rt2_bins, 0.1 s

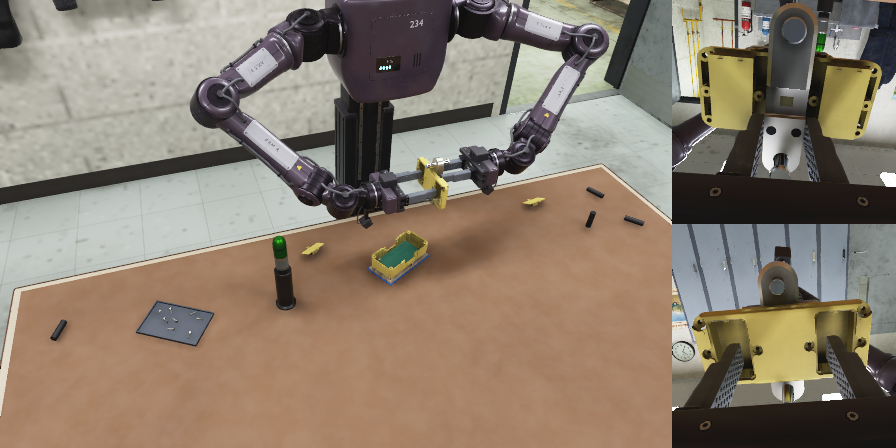R 387 -31 960, -2 100 0, -100 -2 0, 68. L 387 14 982, -1 -100 0, 100 -1 0, 32. Base. Camera 1326 -549 1736, -72 23 -65, 31 95 -1

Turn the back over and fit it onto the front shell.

0 128 131 128 128 128 128 98 128 128 128 128 128 128 255 128 128 128
